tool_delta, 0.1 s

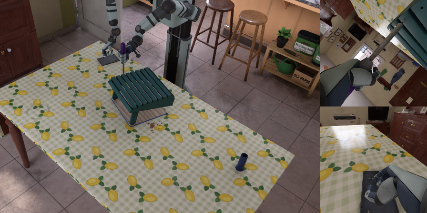R -292 1407 2003, 27 74 -61, -96 27 -10, 3, tips 15 28 90, 15 51 92, 6 36 62, -8 34 55. L -137 1133 1575, 15 9 -98, 99 -8 14, 0, tips 29 -52 87, 17 -30 59, 4 -29 58, -8 -26 55. Base. Camera 1449, 5 69 73, 100 -7 0

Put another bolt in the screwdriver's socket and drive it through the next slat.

R500500500500500500499t500500500i500500500m500500500r500500500 L500502498500500500500t499498499i502492489m500491490r499491488 B500500500
